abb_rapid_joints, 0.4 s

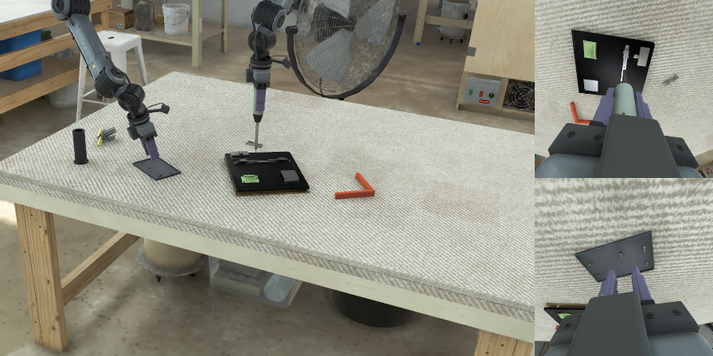R joints -41 10 7 94 -37 -40 138, 120 -246 817, 10 27 -96, -94 33 0, 28. L joints 74 3 -117 85 -61 -14 38, 376 -16 992, 1 0 -100, -71 70 -1, 35. Torso joints 683. Base. Camera 1470 -1508 1663, -51 73 -45, 80 60 6
T_ROB_R: MoveAbsJ [-41.4,9.7,6.7,93.9,-36.6,-39.6,138.3], vmax, fine, tool0;
T_ROB_R: g_MoveTo 28.4;
T_ROB_L: MoveAbsJ [73.5,2.6,-116.7,84.6,-61.2,-14.3,37.6], vmax, fine, tool0;
T_ROB_L: g_MoveTo 34.8;
Set_torso [683.0];
Set_base [0.0,0.0,0.0];

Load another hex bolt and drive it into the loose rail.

T_ROB_R: MoveAbsJ [-41.4,9.8,6.6,93.8,-36.6,-39.7,138.1], vmax, fine, tool0;
T_ROB_R: g_MoveTo 26.7;
T_ROB_L: MoveAbsJ [73.6,2.7,-116.7,84.7,-61.3,-14.2,37.6], vmax, fine, tool0;
T_ROB_L: g_MoveTo 0.4;
